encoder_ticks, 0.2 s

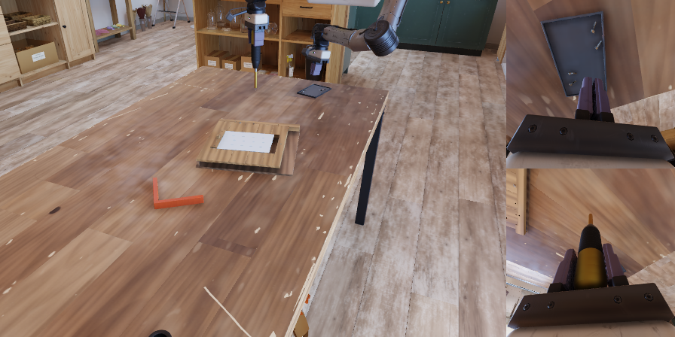R joints 79 52 -88 114 -99 87 -74, 470 -239 273, 1 0 -100, -69 -73 -1, 36. L joints 56 0 -118 121 38 -88 96, 169 -67 83, 13 -9 -99, -57 -82 0, 2. Torso joints 417. Base. Camera 1950 328 650, -80 -31 -51, -36 93 0
2951,2643,1045,3349,920,3035,1202,36,2683,2051,701,3423,2481,1047,3143,2,417,0,0,2048

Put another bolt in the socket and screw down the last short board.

2954,2639,1047,3341,922,3036,1198,0,2688,2055,703,3422,2483,1050,3138,4,417,6,0,2055
